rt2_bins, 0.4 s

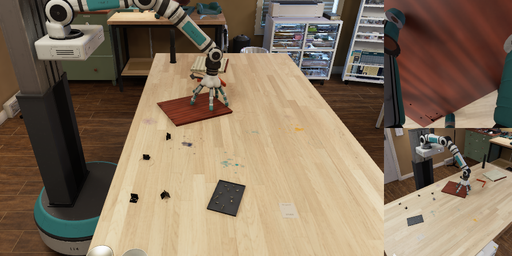R 697 86 783, -9 -4 -100, 92 37 -10, 158, tips 0 -90 147, 111 -36 131, 53 73 146, -53 80 144, -111 -36 131. Base. Camera 637 -1382 1505, -1 86 -52, 100 2 0

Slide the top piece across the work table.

0 102 99 128 127 127 93 11 128 128 128 128 128 128 128 129 128 129 123 129 128 128 128 128 128 128
